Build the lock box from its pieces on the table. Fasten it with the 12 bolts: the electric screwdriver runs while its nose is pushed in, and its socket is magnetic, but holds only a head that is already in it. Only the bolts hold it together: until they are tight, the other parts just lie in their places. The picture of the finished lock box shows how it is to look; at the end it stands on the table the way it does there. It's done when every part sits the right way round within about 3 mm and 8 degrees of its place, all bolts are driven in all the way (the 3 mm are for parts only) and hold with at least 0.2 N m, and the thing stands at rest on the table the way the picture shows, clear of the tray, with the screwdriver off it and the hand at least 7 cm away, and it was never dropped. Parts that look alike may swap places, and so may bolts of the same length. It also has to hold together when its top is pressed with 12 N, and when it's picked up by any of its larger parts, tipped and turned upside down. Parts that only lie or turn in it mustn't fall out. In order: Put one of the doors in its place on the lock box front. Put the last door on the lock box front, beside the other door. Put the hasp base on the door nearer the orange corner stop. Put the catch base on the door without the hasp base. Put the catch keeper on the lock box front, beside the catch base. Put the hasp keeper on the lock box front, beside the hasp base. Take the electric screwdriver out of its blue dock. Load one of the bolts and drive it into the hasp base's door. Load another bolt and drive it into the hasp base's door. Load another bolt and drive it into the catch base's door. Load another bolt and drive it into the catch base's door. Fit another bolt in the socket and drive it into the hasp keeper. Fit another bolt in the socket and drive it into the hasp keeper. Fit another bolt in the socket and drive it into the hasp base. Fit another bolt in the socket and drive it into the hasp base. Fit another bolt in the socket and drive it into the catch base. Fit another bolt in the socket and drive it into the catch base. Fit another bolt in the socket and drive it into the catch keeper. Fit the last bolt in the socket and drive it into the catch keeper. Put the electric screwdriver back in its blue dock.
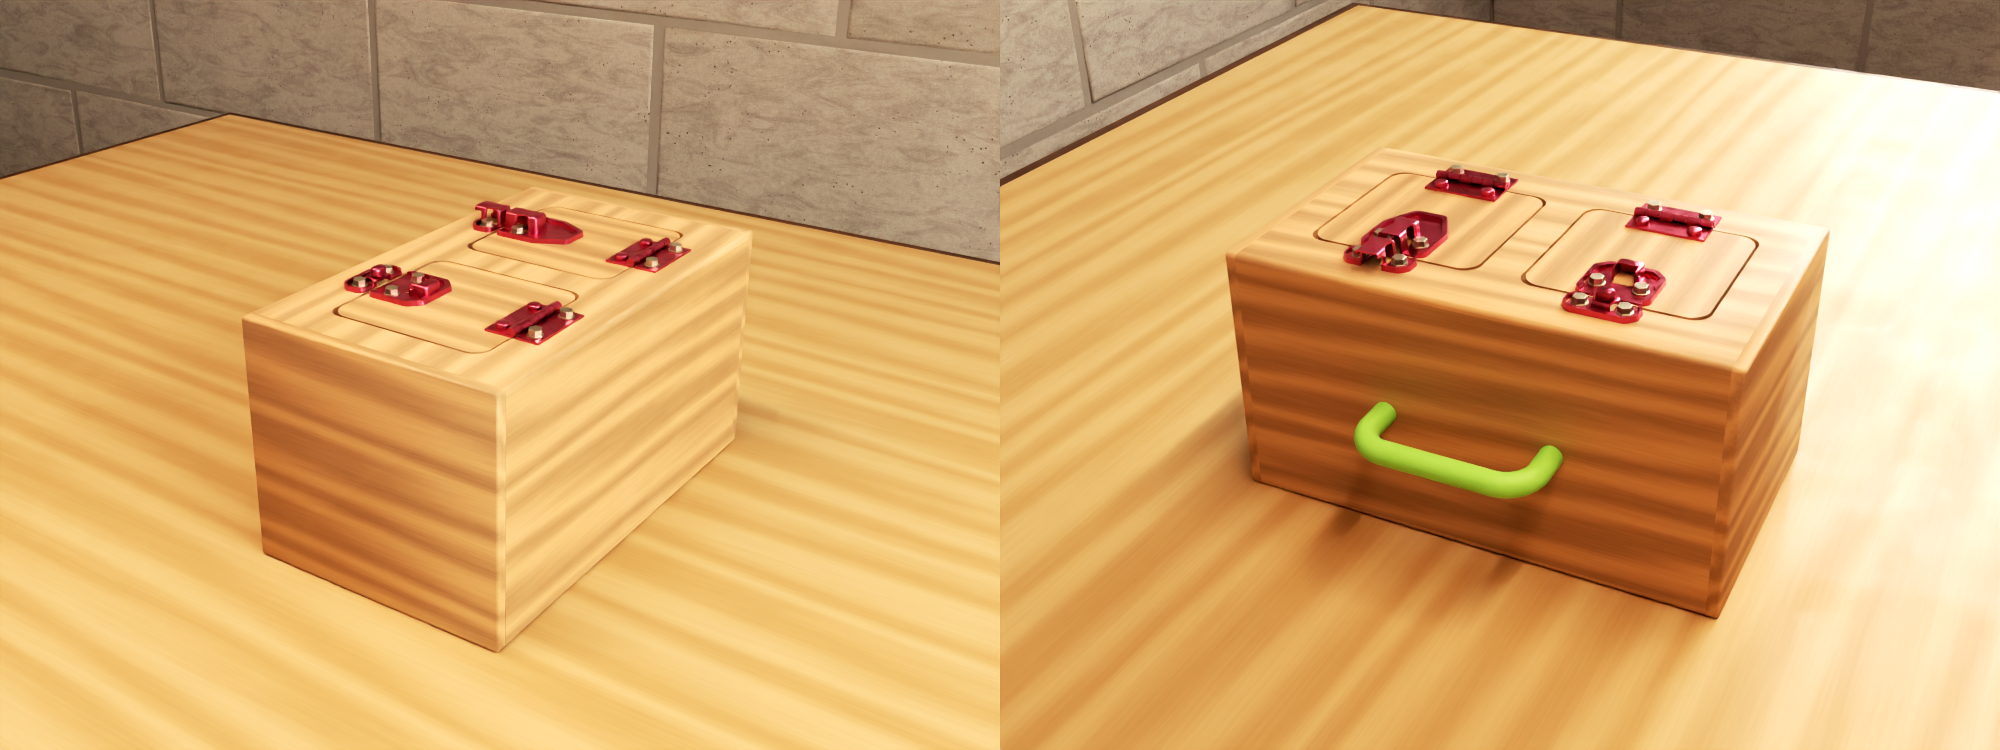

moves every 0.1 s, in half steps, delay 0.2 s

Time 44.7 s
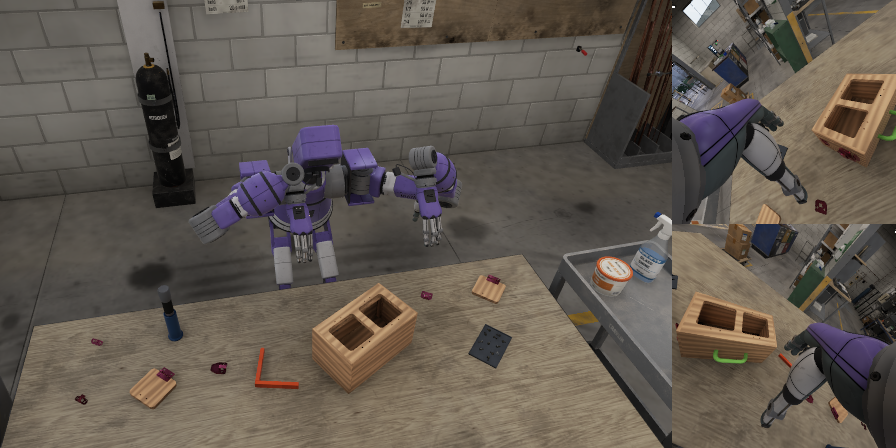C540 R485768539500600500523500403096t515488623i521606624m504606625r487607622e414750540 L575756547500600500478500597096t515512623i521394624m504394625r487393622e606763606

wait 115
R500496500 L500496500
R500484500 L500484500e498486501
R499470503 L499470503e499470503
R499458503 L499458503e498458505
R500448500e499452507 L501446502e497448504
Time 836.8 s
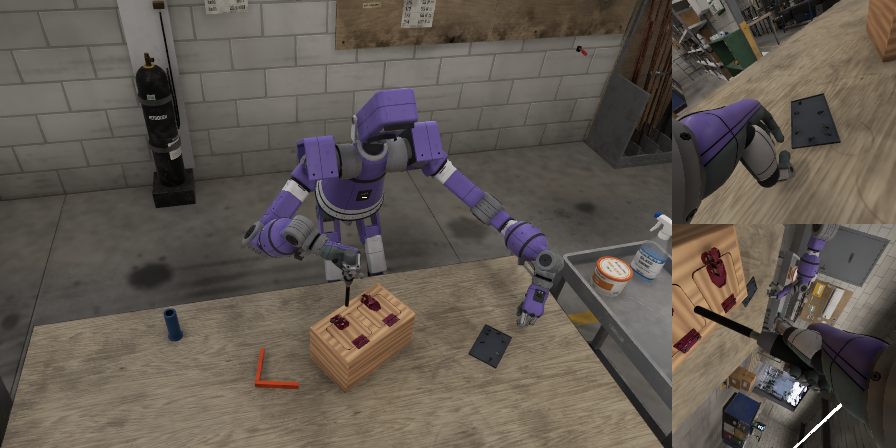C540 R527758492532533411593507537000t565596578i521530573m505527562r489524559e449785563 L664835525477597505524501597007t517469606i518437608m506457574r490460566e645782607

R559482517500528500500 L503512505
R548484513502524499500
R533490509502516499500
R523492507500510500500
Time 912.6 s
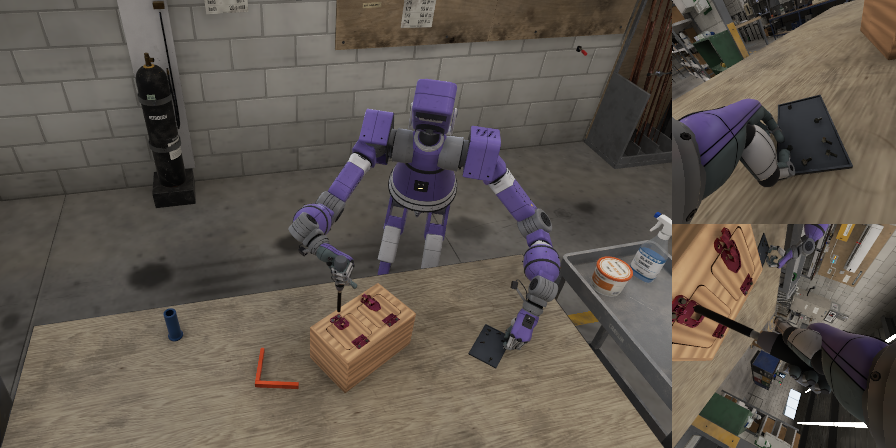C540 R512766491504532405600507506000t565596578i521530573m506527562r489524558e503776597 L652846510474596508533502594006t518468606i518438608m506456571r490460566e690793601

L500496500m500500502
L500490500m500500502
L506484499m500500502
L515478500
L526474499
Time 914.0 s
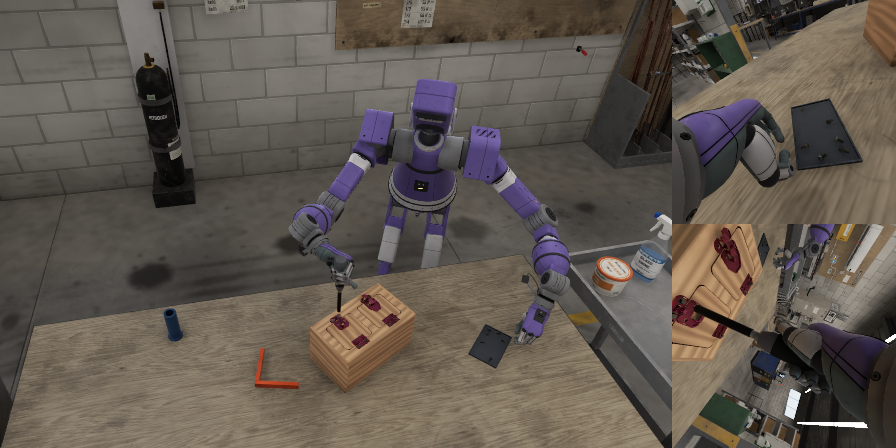C540 R512766491504532405600507506000t565596578i521530573m506527562r489524558e503776597 L660839510474596508533502594006t518468606i518438608m506456574r490460566e694789601

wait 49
L500500500500502500500
L499500498500506500500
L498500496500512500500
L498500496500518500500
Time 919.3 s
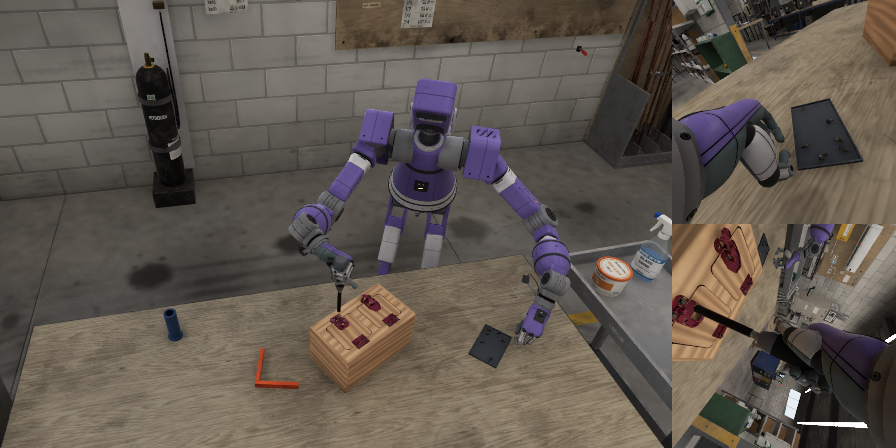C540 R512766491504532405600507506000t565596578i521530573m506527562r489524558e503776597 L660839510474596508535502594006t518468606i518438608m506456574r490460566e693789601

L497500495500524500500
L497500493502530499500
L496498491502532499500
L496498491500530500500
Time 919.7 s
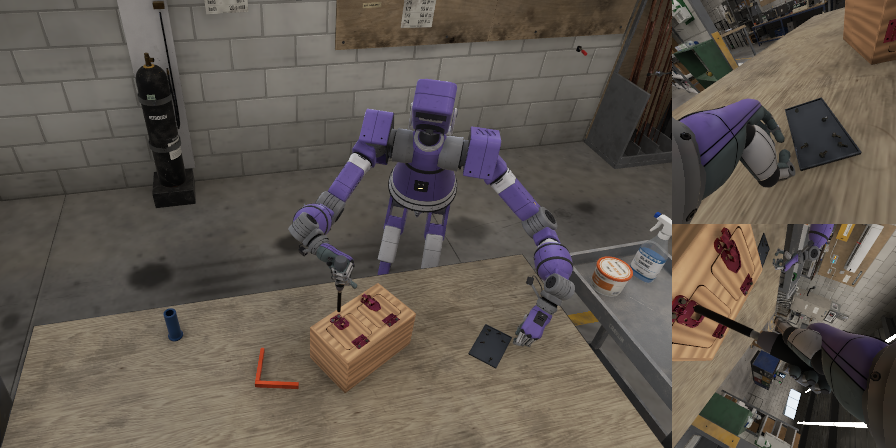C540 R512766491503532405600507506000t565596578i521530573m506527562r489524558e503776597 L659839509476596513551501586006t518468606i518438608m506456574r490460566e690789595

L495498494500528500500
L496498495500522500500
L498498496500514500500
L499500498500510500500
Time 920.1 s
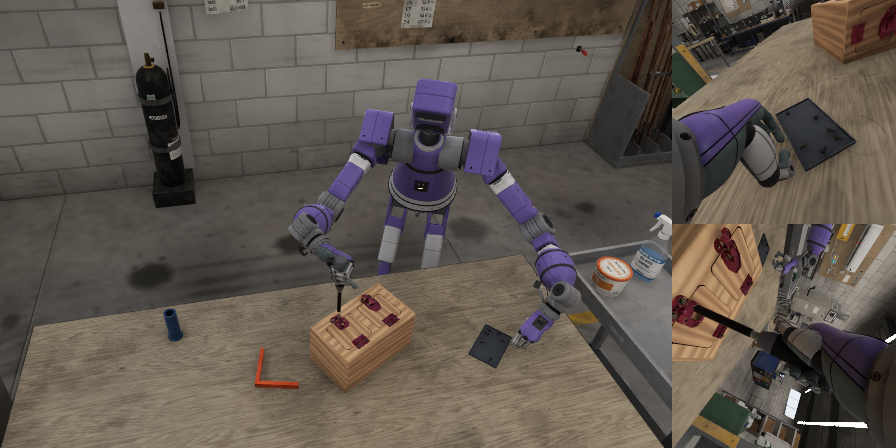C540 R512766491503532405600507506000t565596578i521530573m506527562r489524558e503776597 L658839507479596518568501574006t518468606i518438608m506456574r490460566e686787588

hold
hold
hold
hold
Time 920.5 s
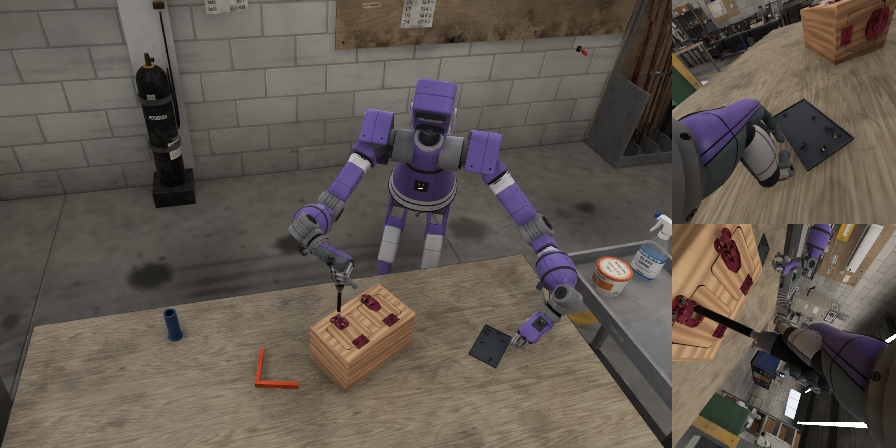C540 R512766491504532405600507506000t565596578i521530573m506527562r489524558e503776597 L658839507480596519571501571006t518468606i518438608m506456574r490460566e685787586

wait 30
L498502501
L495506503
L487510506
L481518511500502500500
L476524515
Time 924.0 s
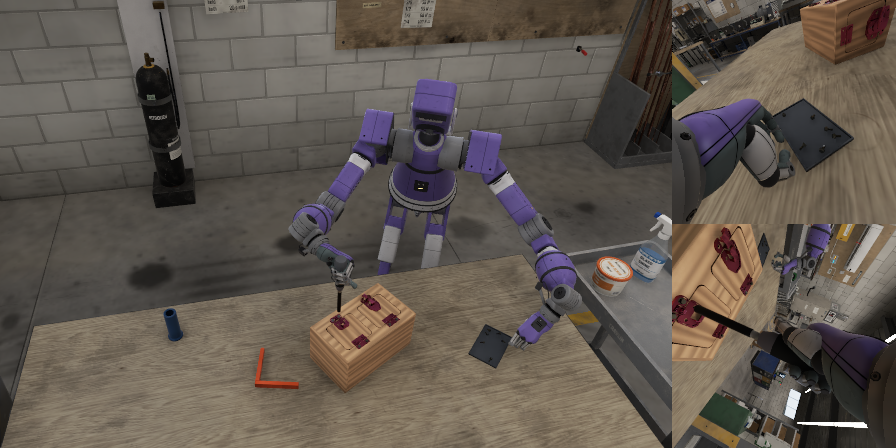C540 R512766491504532405600507506000t565596578i521530573m506527562r489524558e503776597 L657840507480596519571501571006t518468606i518438608m506456574r490460566e684788586

L477524513
L484522508
L492520506
L497516504
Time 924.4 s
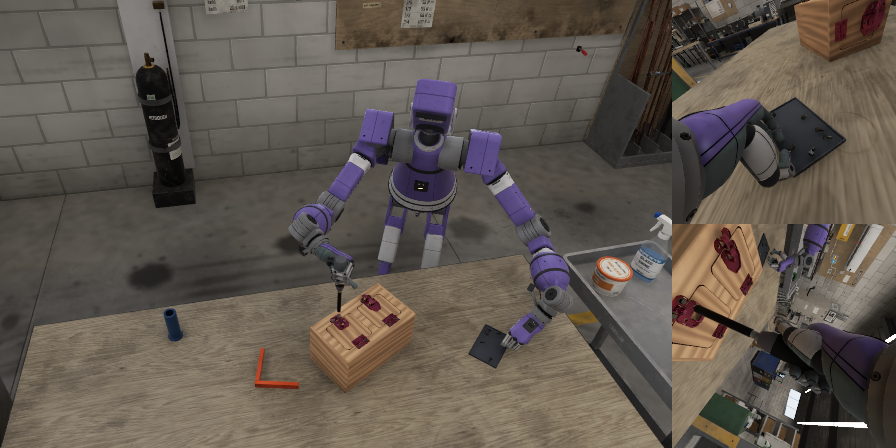C540 R512766491504532405600507506000t565596578i521530573m506527562r489524558e503776597 L652845510480596519571501570006t518468606i518438608m506456574r490460566e683790588

L498510501
hold
L500502500
hold
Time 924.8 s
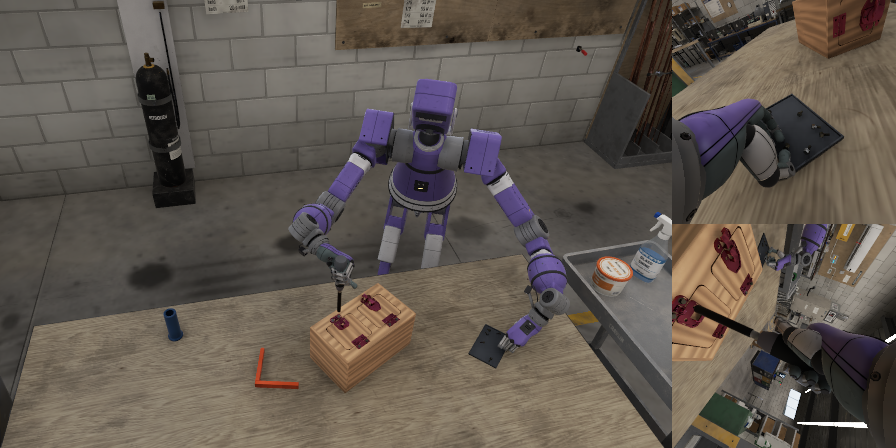C540 R512766491504532405600507506000t565596578i521530573m506527562r489524558e503776597 L652847510480596519571501570006t518468606i518438608m506456574r490460566e683791589

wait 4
L500502500
hold
L500502500
L500504500
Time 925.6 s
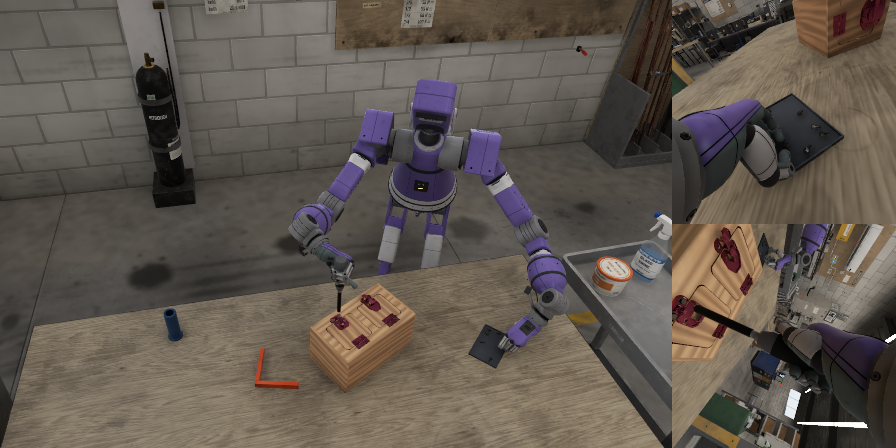C540 R512766491504532405600507506000t565596578i521530573m506527562r489524558e503776597 L652848510480596519571501570006t518468606i518438608m506456574r490460566e682791589

hold
L500504500t500501501
hold
Lt499501501
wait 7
Lt499500500i500501500
L501506502t499497499i500503499m500500499r500500498
Lt500495498i501504498m500500497r500500497
hold
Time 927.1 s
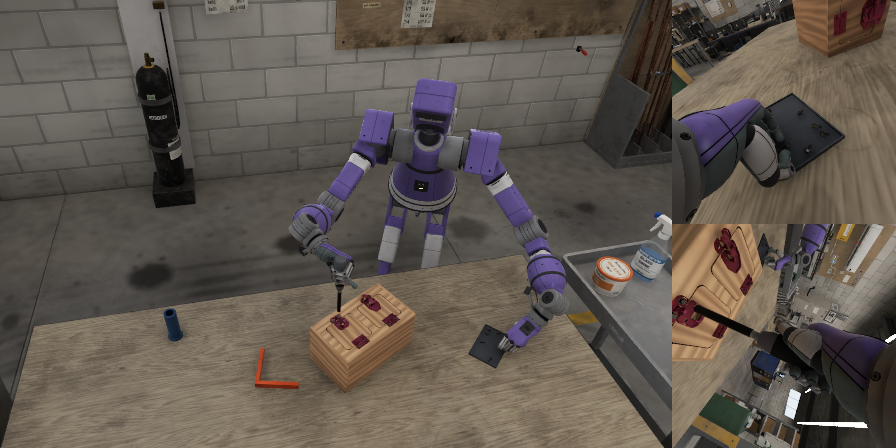C540 R512766491504532405600507506000t565596578i521530573m506527562r489524558e503776597 L652848510480596519571501570007t518469606i518438608m506456574r490460566e682792588

Lt500496499i501503499m500500497r500500497
Li500502500m500500497r500500497
L500500500m500500497r500500497
Lt500498500i500501500m500500497r500500497
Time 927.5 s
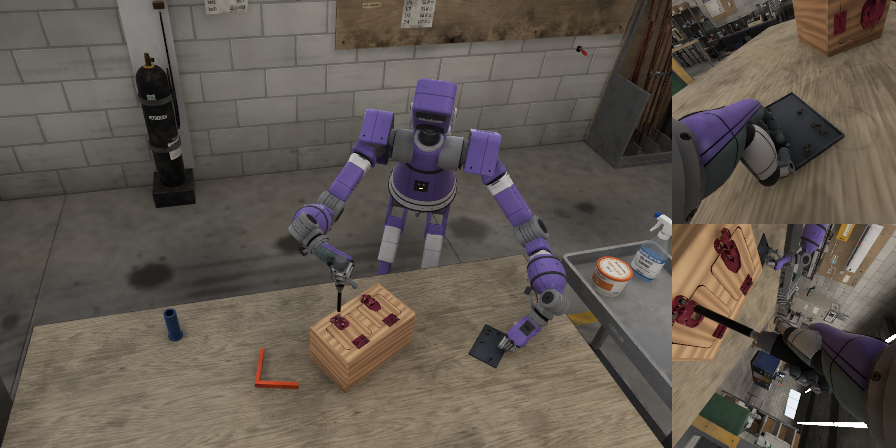C540 R512766491504532405600507506000t565596578i521530573m506527562r489524558e503776597 L652848510480596519571501570000t518464604i519442606m506456570r490460562e682792588

Lt500498500i500502500m500500497r500500497
Lm500500497
Lt500498500i500502500m500500497r500499498
Li500502500m500499498
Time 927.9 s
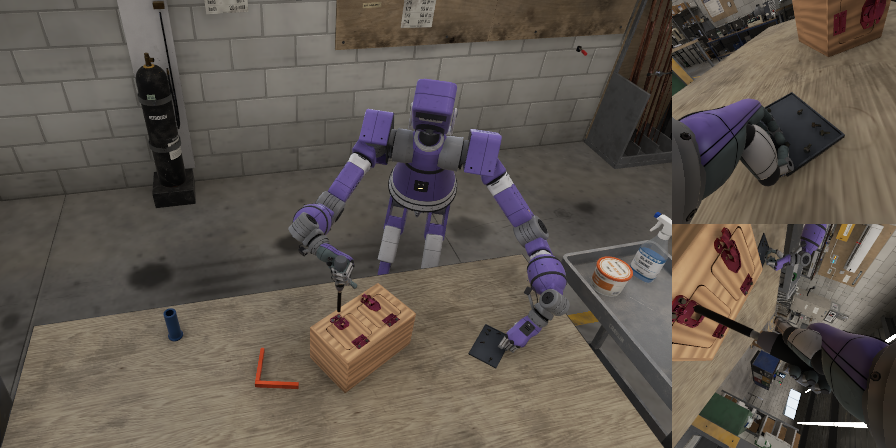C540 R512766491504532405600507506000t565596578i521530573m506527562r489524558e503776597 L652848510480596519571501570000t518462604i519444606m506456566r490459558e682792588

Lt499498500
Li500502500m500499499r499499499
L500502500t499498500
Lt500498499i500502499r500499499
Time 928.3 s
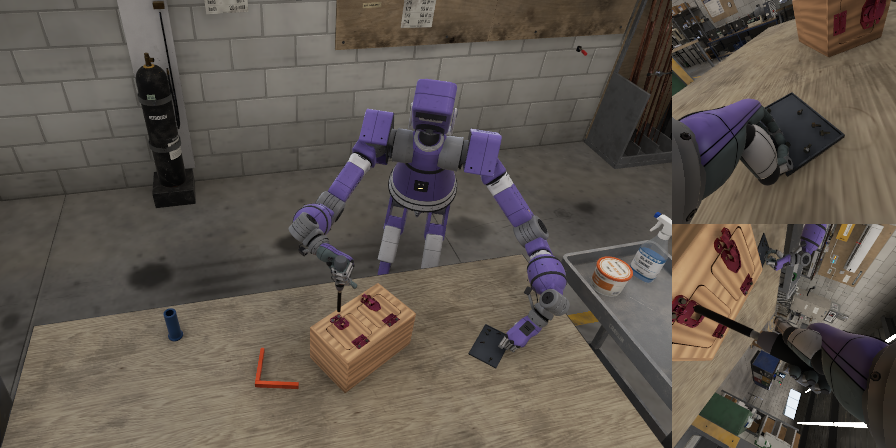C540 R512766491504532405600507506000t565596578i521530573m506527562r489524558e503776597 L652848510480596519571501570000t518461605i519445607m506455564r490458557e682792588

Lt500497499
Li500502499
hold
hold
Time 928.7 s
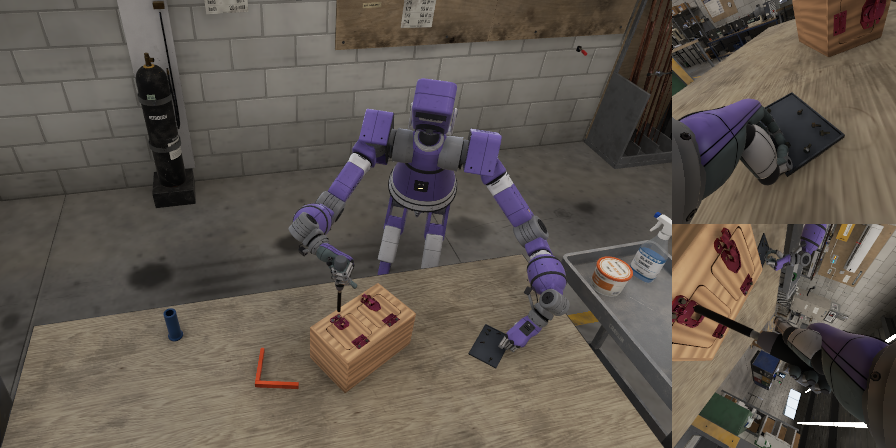C540 R512766491504532405600507506000t565596578i521530573m506527562r489524558e503776597 L652848510480596519571501570000t518460605i519446607m506455563r490457556e682792588

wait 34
Li500503499
hold
hold
hold
R503498501
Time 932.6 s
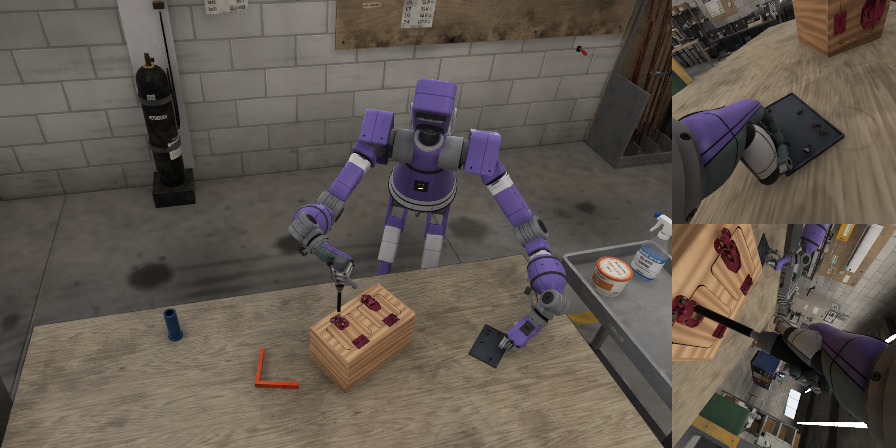C540 R512766491504532405600507506000t565596578i521530573m506527562r489524558e503776597 L652848510480596519571501570000t518460605i519446607m506455563r490457556e682792588

R510498507504504500500 L500498500
R519498513507508501500 L498494501
R531496523511514499500 L494488505500498500500t501497499
R542494533513520499500 L485486509500494500500i501503498
R555492543517524499500 L471486518500488500500
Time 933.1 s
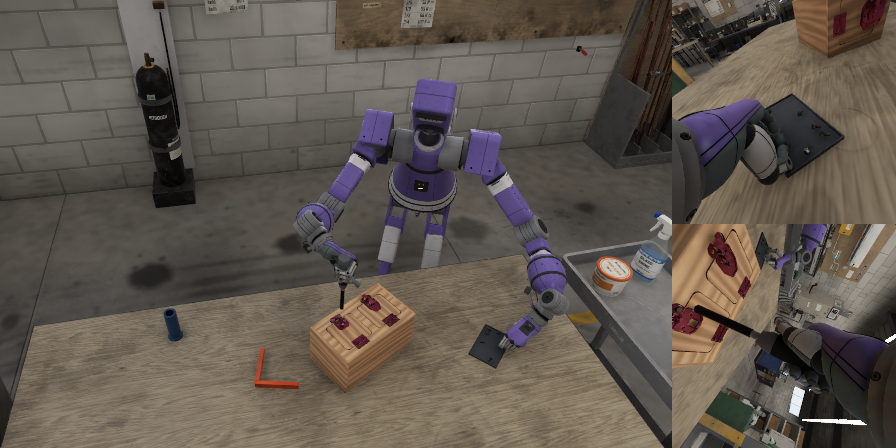C540 R516766493498536407600507500000t565596578i521530573m506527562r489524558e503780599 L651847511480596519571501571000t518460605i519446607m506455563r490457556e683791589

R562492548521526497500 L456490525500482500500
R562492548521528497500 L443496533500478500500
R565494549520530495500 L430502539498474501500
R567494548521530493500 L422506545498470501500
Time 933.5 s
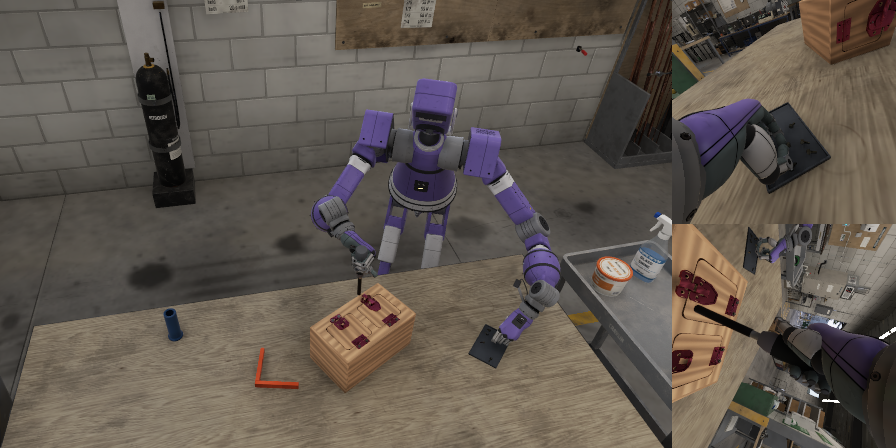C540 R528765504481548414598507481000t565596578i521530573m506527562r489524558e504785602 L642845516478596516562501579000t518460605i519446607m506455563r490457556e687794597

R564496547520530491500e539508480 L422508545499470503500
R566494547520532491500 L426508541499472503500
R563496546520530491500 L440508532501478502500
R564496547519530489500e521480475 L453510526501482502500
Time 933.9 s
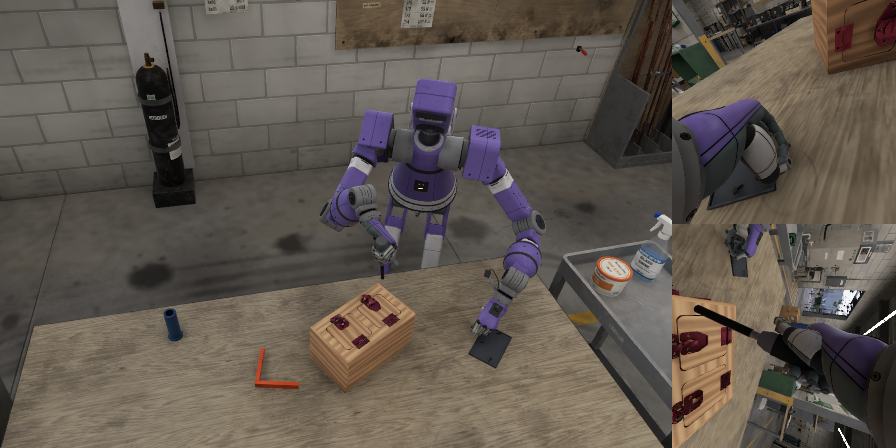C540 R541765515465561428592505460000t565596578i521530573m506527562r489524558e512787598 L625846524475596509543502590000t518460605i519446607m506455563r490457556e686800606

R564500547519530489500e506468475 L467510520500486500500t500498499i500502499
R561502546518532487500e505464473 L481510511t500499500i500501500
R556510540517530485500e509468476 L493512503500498500500t500501500i500499500
R546524534517530485500e506476484 L500510500
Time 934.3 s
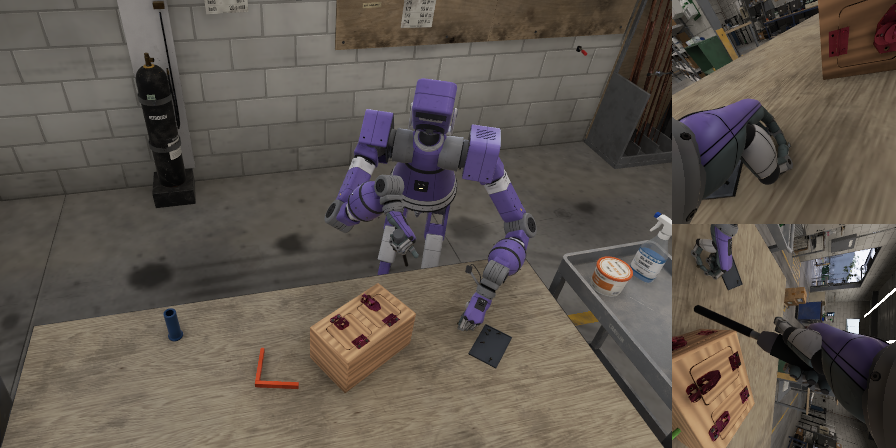C540 R554765526456572446580505441000t565596578i521530573m506527562r489524558e515781593 L618848529474596507534502594000t518460605i519446607m506455563r490457556e681805610

R535538528517530483500e500486491
R525552519514530482500e493496499
R519564513514530482500e491502504
R518570509513530481500e498516510 Lt500501501
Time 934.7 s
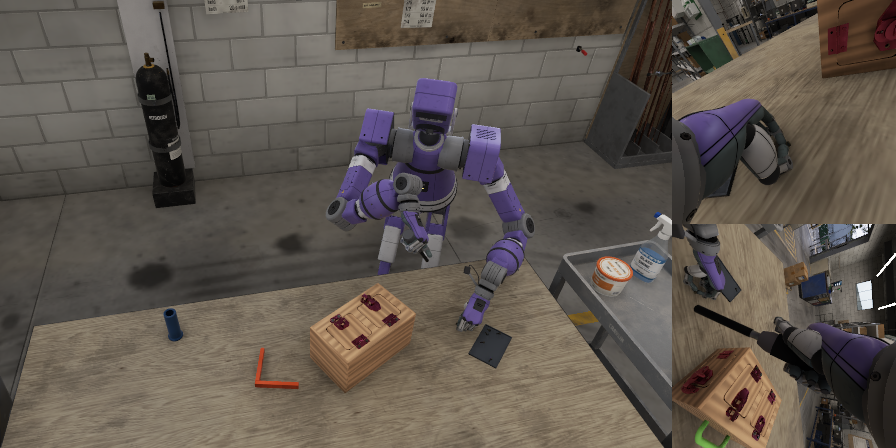C540 R562774532455582465565504425000t565596578i521530573m506527562r489524558e515778591 L618849529473596507533503594000t519460605i519445607m506455563r490457556e681805610

R515574508511530482500
R515576508509530481500 Lt500502501
R515574508509530481500e505534520
R513574509509528481500e499526521 Li500499500
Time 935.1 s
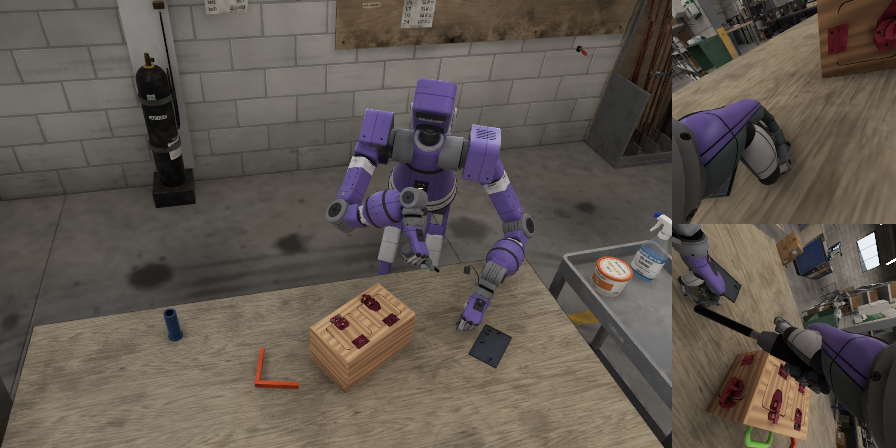C540 R566791535460590482547503412000t565596578i521530573m506527562r489524558e517784594 L618849529473596507534503594000t519460605i519445607m506455563r490457556e681805610

R511574510506528480500
R514574511504530480500
R515576513504530480500
R515576513501530479500
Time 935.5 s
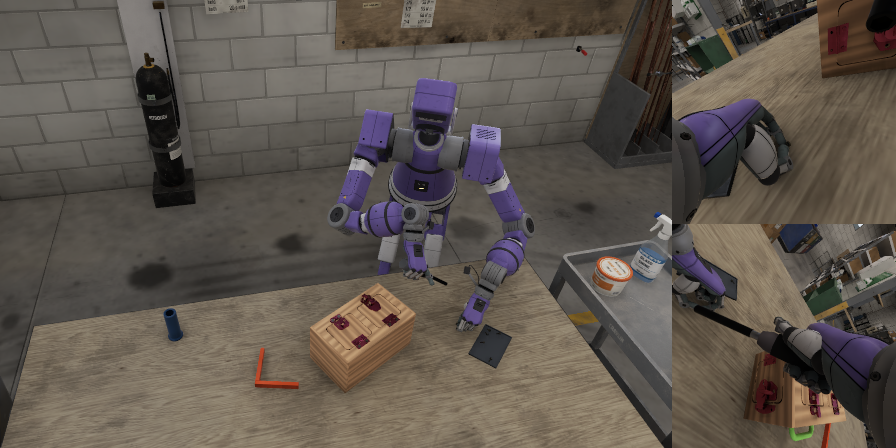C540 R569807538471596494526502404000t565596578i521530573m506527562r489524558e519792600 L618849529474596507534503594000t519461605i519444607m506455563r490457556e681805610

R512574512501530479500e510542540 Lt499502502i500501501
R512576512501530478500
R512574512497530479500
R513574514498530481500
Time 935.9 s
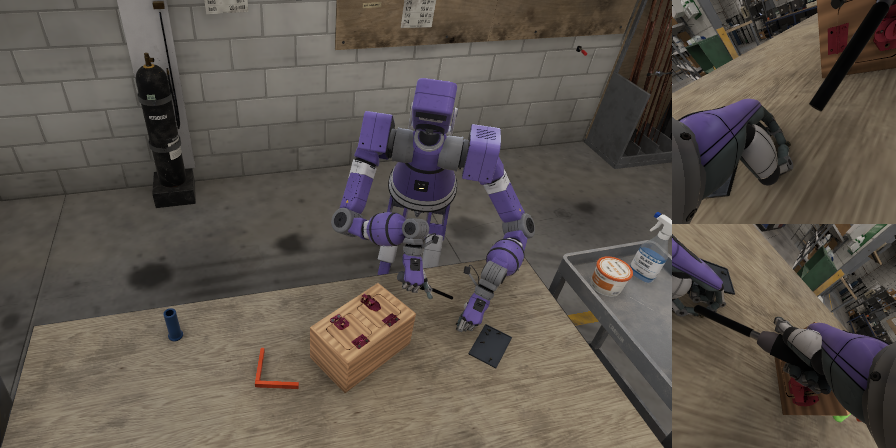C540 R573824540486599501504501400000t565596578i521530573m506527562r489524558e522802608 L617849528473596507534503594000t518461605i519445607m506455563r490457556e681805610

R512574512498528481500
R510570511494526483500e509530542
R507562510493522485500
R506552508495516489500 Li500499499
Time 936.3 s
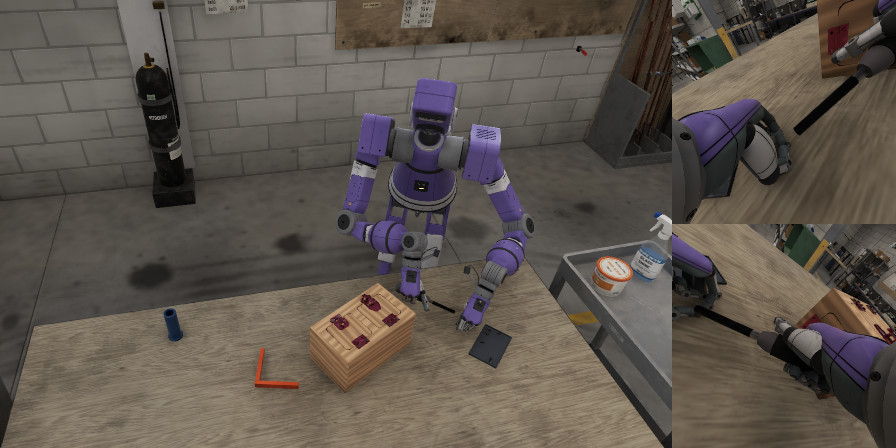C540 R576841543500600500482500402000t565596578i521530573m506527562r489524558e526809618 L617849528473596507534503594000t518461605i519445607m506455563r490457556e681805610

R507538506498512492500
R504524503498506496500
R501514502499502498500
R500508500
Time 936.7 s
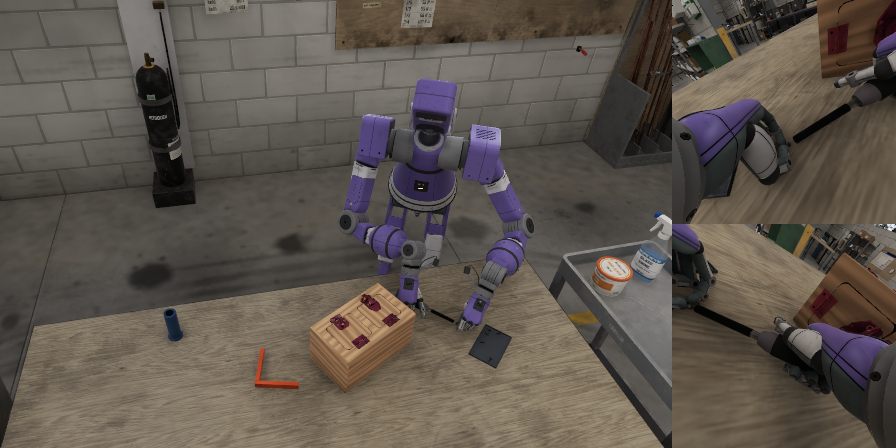C540 R577850544506600498473500404000t565596578i521530573m506527562r489524558e528813623 L617849529473596507534503594000t518461605i519444606m506455563r490457556e681805610

R500504500
hold
Lt500503502
hold
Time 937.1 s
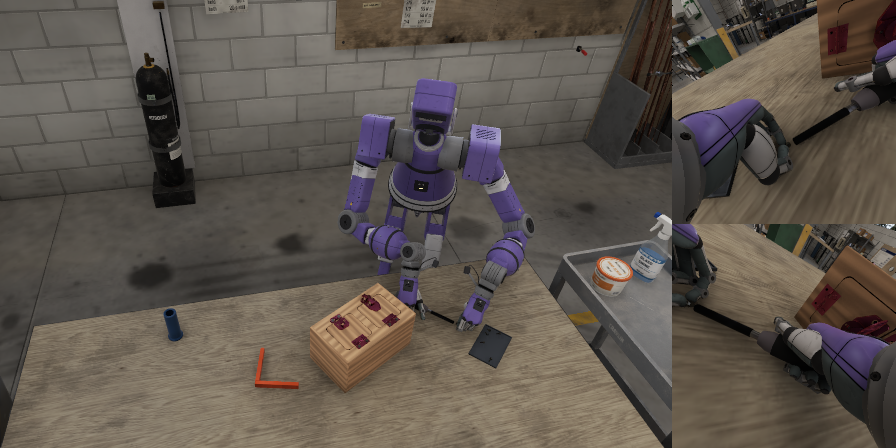C540 R577851544507600498473500404000t565596578i521530573m505527562r489524558e528813623 L617849528474596507534503594000t519461605i519444606m506455563r490457556e681805610

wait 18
Lt499503501
hold
hold
hold
hold
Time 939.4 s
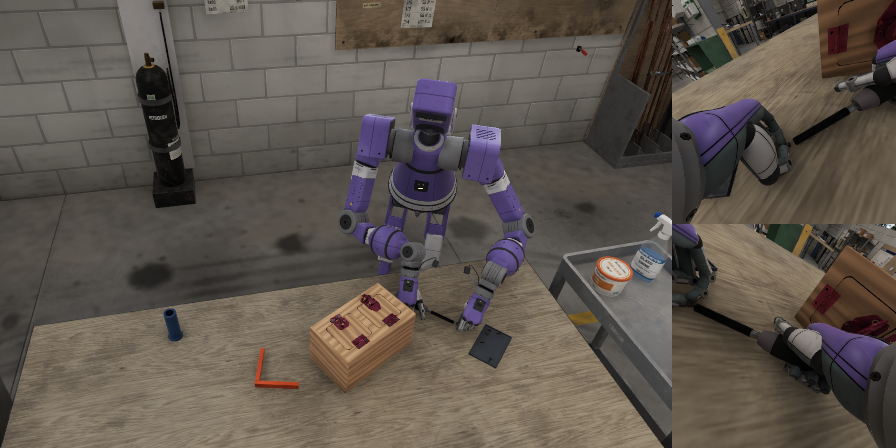C540 R577851544507600498473500404000t565596578i521530573m505527562r489524558e528813623 L617849529474596507534503594000t518462605i519444606m506455563r490457556e681805610

hold
hold
Lt500502502
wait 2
Ri500502499m500502500r500502501
R502500499i500502497m500503499r500502500
R504500498m500503498r500503499
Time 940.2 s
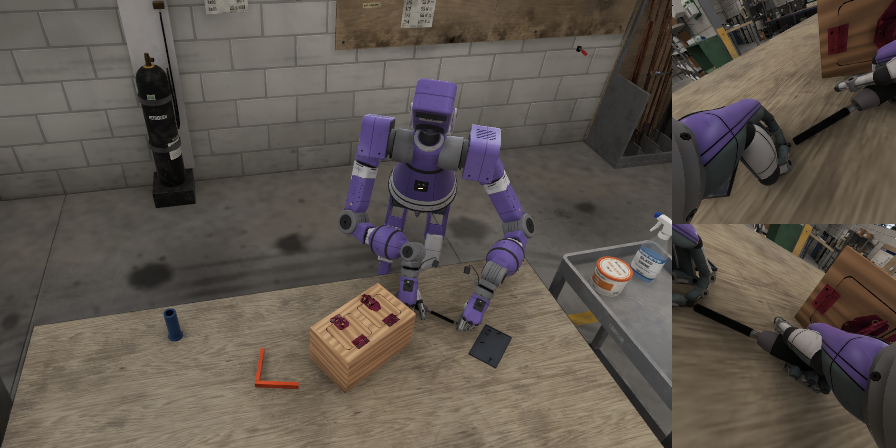C540 R577851544507600498473500404000t565596578i521530573m505527562r489524558e528813623 L617849529474596507534503594000t518462605i519444606m506455563r490457556e681805610

R505500497
R505500497r500503498
Ri501499493m500503496r500502490
R504498498
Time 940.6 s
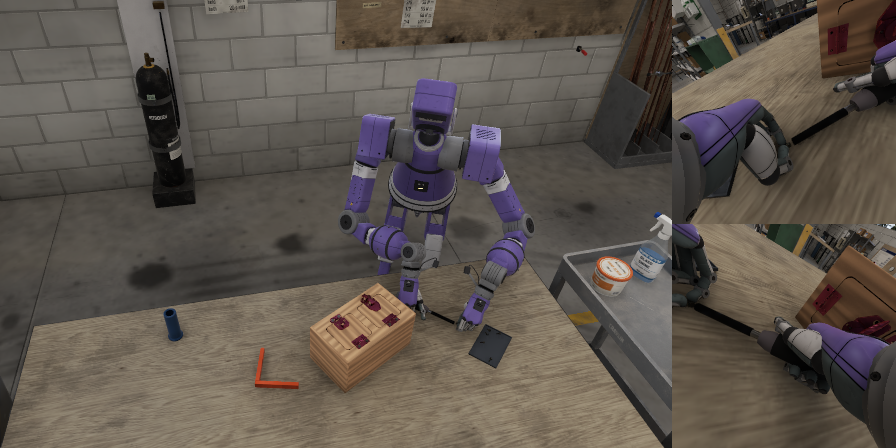C540 R578851544507600498473500404000t565596578i521531574m506528563r489525561e528813623 L617849529474596507534503594000t518462605i519444606m506455563r490457556e681805610

hold
R504500498i500500494
R505500497
R507500497 Lt499498502i500503502m500501511r500502510
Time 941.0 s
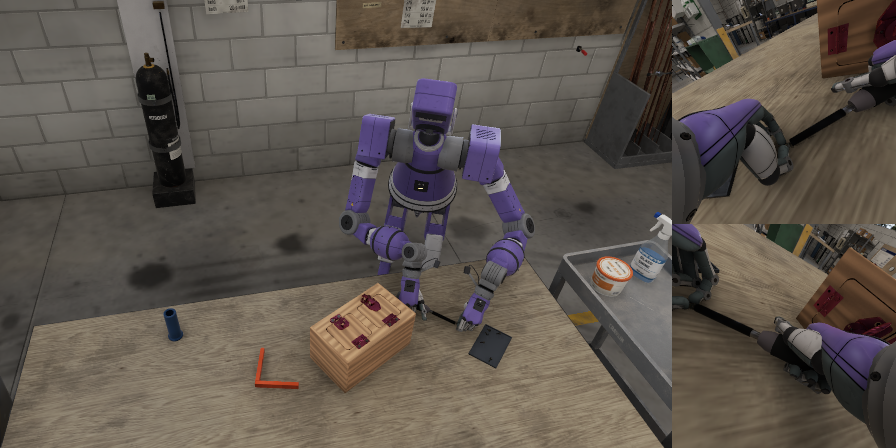C540 R578851544507600498473500404000t565596578i521530572m506527561r489524558e529813622 L617849529474596507534503594000t518462605i519444606m506455563r490457556e681805610

R507500497 Lt499497501
R507498497 Li500504501
R511500499 Lt500498499i500503498r500500502
R513500499499500503500 Lt501498498i500503497m500500499r500500499
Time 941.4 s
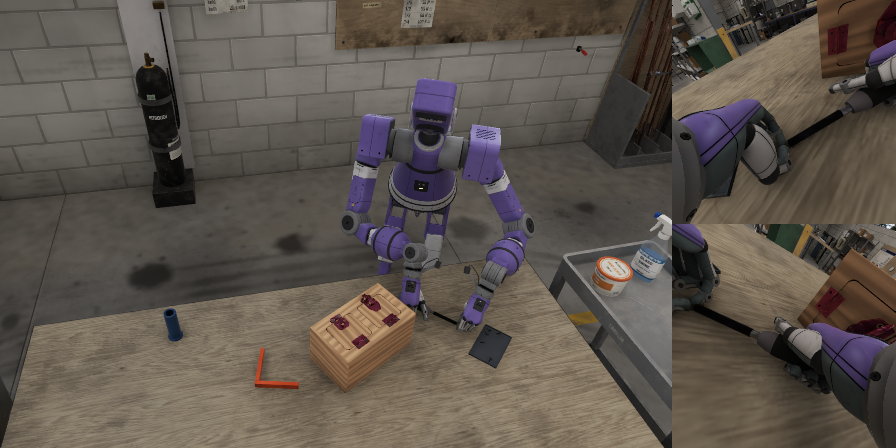C540 R579851543507600498473500404000t565596578i521530572m506527561r489524558e530813622 L618849529474596507534503594000t517460606i519446609m506457573r490460565e681805610

R513500494 Lm500500498r500500498
R513500494 Lt501497499m500500497r500500498
R514498496 Lt502497499i501504498r500500498
R514498498501500502500 Lm500500498r500500498
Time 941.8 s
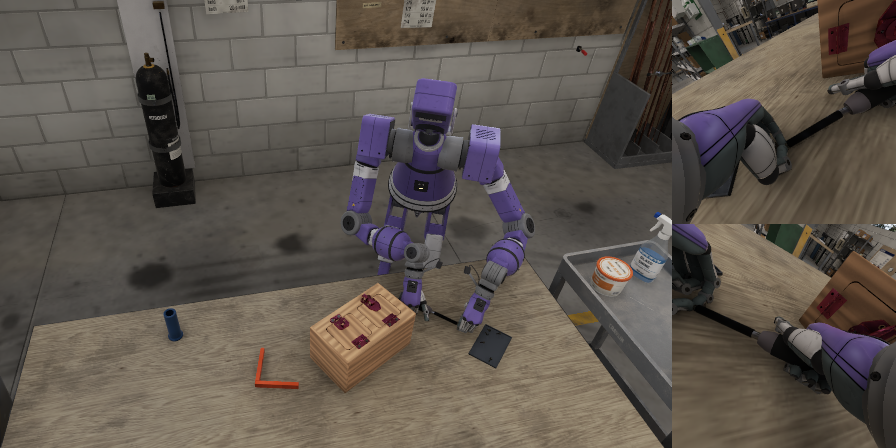C540 R581851542507600497473499404000t565596578i521530572m506527561r489524557e531813622 L618849528474596507533503594000t517460605i519446607m506456573r490459565e681805610

hold
R505498497 Lt500499500i500502499
R502498499 Lt499500500i500501500m500500501r500500501
R496498502 Lt500501500i500499500
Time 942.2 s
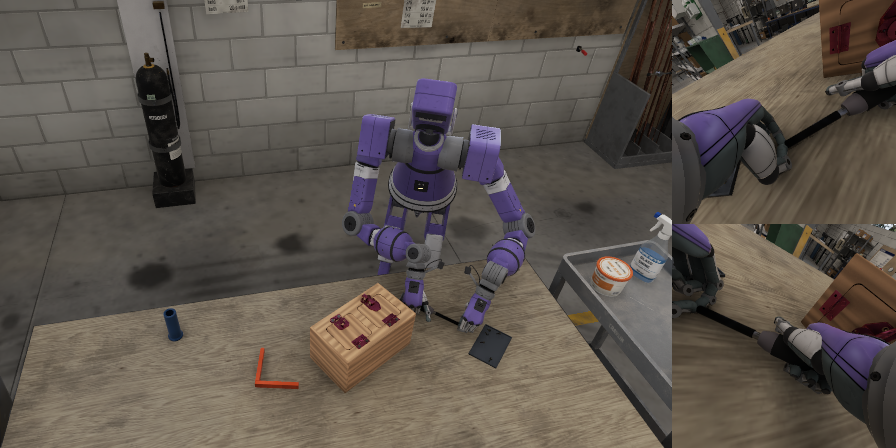C540 R582851542507600497473499404000t565596578i521530572m506527561r489524557e532813621 L618849528474596507533503594000t517460605i519446607m506456570r490459562e681805610

R493500503 Lt500502500i500498500
R486498504 Lt500503500i500497500
R481498507 Lt500503500i499497500
R481496507 Lt500503501i499497501
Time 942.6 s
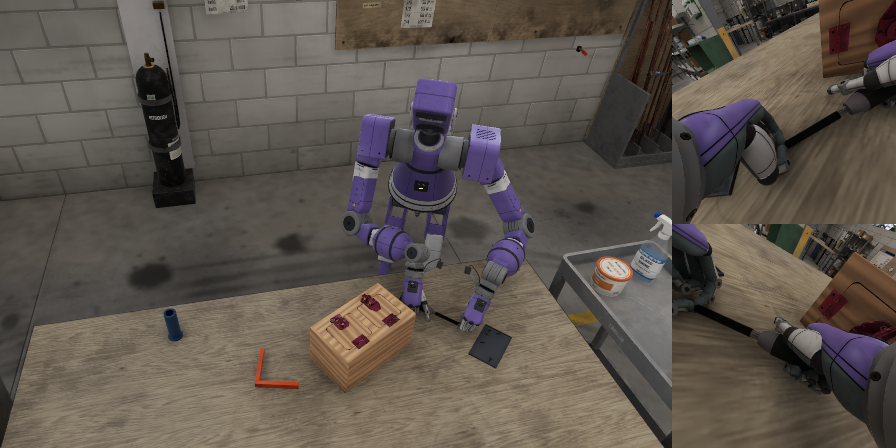C540 R581851543507600497473499404000t565596578i521530572m506527561r489524557e530813622 L618849528473596507533503594000t517461604i519445607m506456571r490459563e681805610

R483496506e481496502 Lt500503501i499497501
R486496504 Lt500503501
Li499497501
hold
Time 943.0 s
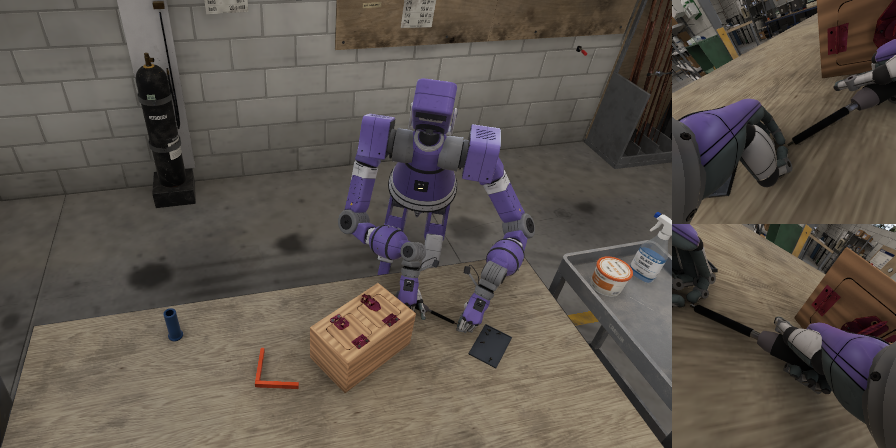C540 R576850544506600497473499404000t565596578i521530572m506527561r489524557e527813623 L618849529473596507534503594000t517463604i519442607m506456571r490459563e681805610

R500498500
hold
hold
Lt500501501
hold
Li500499501
hold
Lt500501501
hold
hold
Li499500501
Lt499501501
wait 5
Li500500501
hold
hold
Lt500500501
hold
hold
hold
Li499500500
hold
Li500500499
Lt499500500
hold
hold
L500504500t500500501
hold
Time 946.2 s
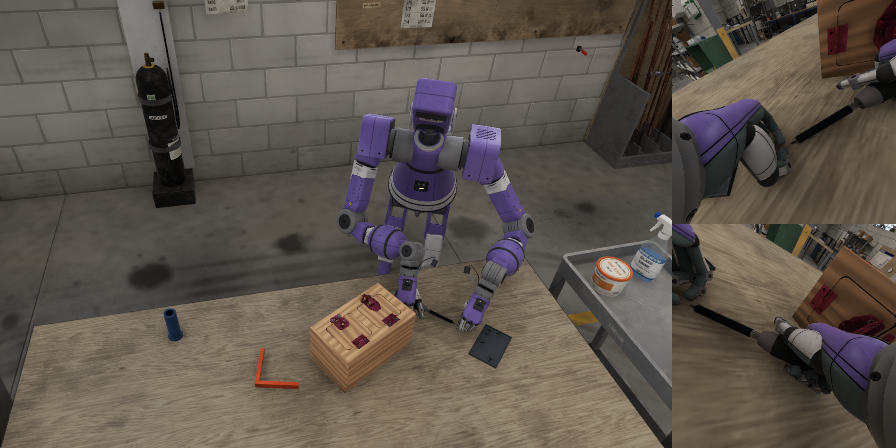C540 R576850544506600497473499404000t565596578i521530572m506527561r489524557e527813623 L618849529474596507534502594000t517463605i518442607m506456571r490459563e681805610

Lt500501501
hold
hold
hold
Lt500500501
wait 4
Lt500500501
hold
hold
hold
Lt500499501
hold
hold
Lt500504502i499496500r500500501
R496494502 L500500500t501505503m500500502r500500502
R492488502500498500500 L500494500t501506503
R485476500502494504500 L503484496499502498500i500499501
R481462498503490507500 L512474492499504498500t501503500m500500501r500500501
R481448493502484510500 L524466485498510496500t500501499
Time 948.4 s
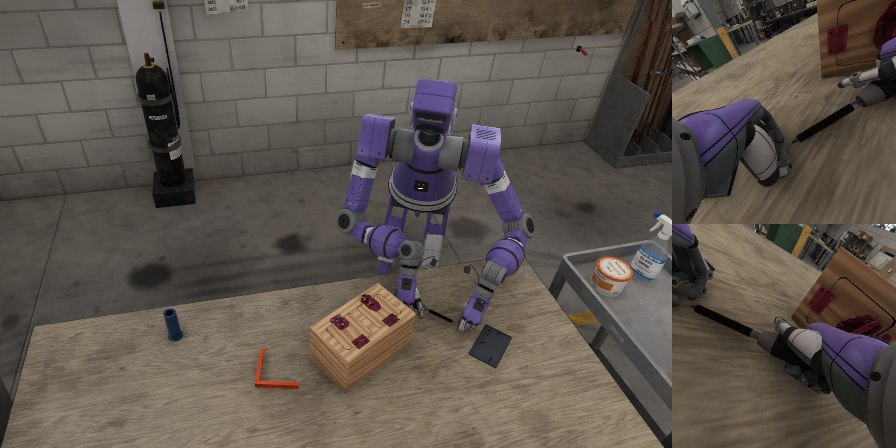C540 R575849545506600498474499403000t565596578i521530572m506527561r489524557e525812623 L618848529474596507534502594005t518467607i518438607m506456573r490459565e682804610

R482438489504478514500 L536458477497516495500
R484432485504474518500 L550454470496522491500
R485424483503470521500e478460448 L560450463495526489500
R487426482503468521500 L565448459495528489500
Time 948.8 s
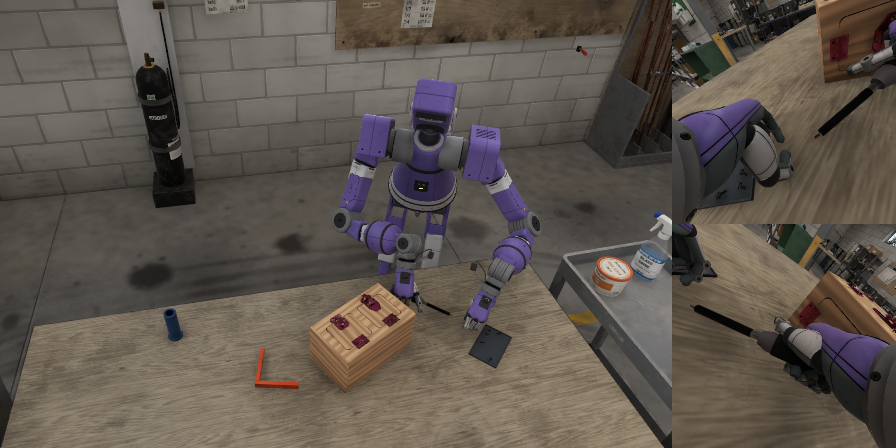C540 R570837543497600500488500401000t565596578i521530572m506527561r489524557e521807617 L624840525478597508542502591007t518469607i518438608m507456574r490459566e688797604

R487426482503468521500 L566448458494530487500
R486424484500470520500 L566448458494530487500
R486422484499470521500 L566448458492530488500
R488422484499470521500 L567450460490528489500
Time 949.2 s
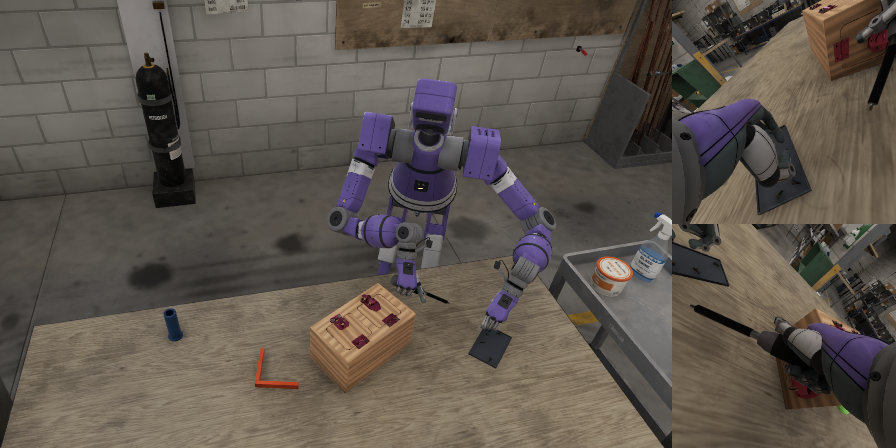C540 R567821539481598498512501401000t565596578i521530572m506527561r489524557e516798607 L638830516489599507561501579007t518469607i518438608m507456574r490459566e693787596

R488422484496468520500 L565454463491528491500
R487426486496470520500e478450471 L552462469494524492500
R482424486494470520500 L543468473495518494500
R485428487493470519500 L528480485496512495500
